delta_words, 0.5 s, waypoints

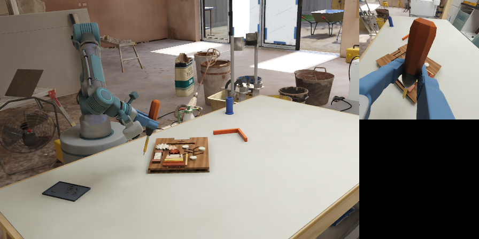R -125 517 1402, 70 55 46, 46 15 -88, 33. Base. Camera 713, -2 34 94, 100 5 0

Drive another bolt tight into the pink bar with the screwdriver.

R right 55 up 5 away 32 tipaway 1 ccw 13 tipright 15 close 14
